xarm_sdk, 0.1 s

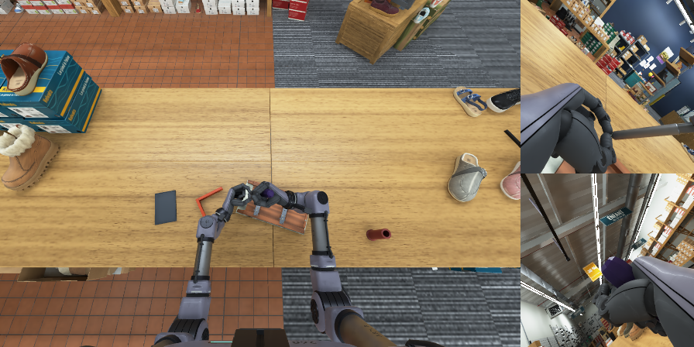R 343 34 1054, -52 83 18, 79 39 48, 0, tips 35 64 102, 21 39 66, 5 38 66, -11 34 62, -26 31 59. L 434 36 862, 28 -94 -18, -95 -30 10, 0, tips 16 -40 107, 21 -50 109, 5 -44 66, -12 -42 58, -27 -39 53. Base. Head 0 69. Camera 216 0 1645, 36 0 -93, 0 -100 0
right.set_servo_cartesian([342.9, 34.0, 1054.3, 69.1, -59.1, -129.8])
right.set_gripper_position(0)
right.move_thumb(34.9, 64.2, 102.4)
right.move_index(21.3, 39.1, 66.2)
right.move_middle(5.0, 38.0, 66.2)
right.move_ring(-10.8, 33.6, 62.1)
right.move_little(-25.7, 31.3, 59.0)
left.set_servo_cartesian([434.1, 35.6, 861.5, 151.5, -78.3, -44.6])
left.set_gripper_position(0)
left.move_thumb(15.6, -39.7, 107.1)
left.move_index(21.2, -50.4, 108.7)
left.move_middle(5.0, -43.9, 65.8)
left.move_ring(-11.6, -41.7, 58.1)
left.move_little(-27.5, -39.1, 52.6)
base.move(0.0, 0.0, 0.0)
head.move(0.0, 68.7)

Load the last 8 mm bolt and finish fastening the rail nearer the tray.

right.set_servo_cartesian([343.6, 34.2, 1054.6, 69.6, -59.0, -130.2])
right.move_thumb(34.5, 65.3, 101.6)
right.move_index(19.3, 46.1, 59.2)
right.move_middle(9.0, 47.0, 58.2)
right.move_ring(-7.8, 41.7, 54.1)
right.move_little(-24.7, 41.4, 46.7)
left.set_servo_cartesian([434.3, 35.4, 862.3, 151.1, -75.4, -51.1])
left.set_gripper_position(1)
left.move_thumb(16.6, -41.2, 106.9)
left.move_index(21.2, -48.2, 107.1)
left.move_middle(5.0, -43.9, 65.7)
left.move_ring(-11.5, -41.5, 58.5)
left.move_little(-27.2, -38.7, 53.1)
base.move(-0.2, 0.2, 0.0)
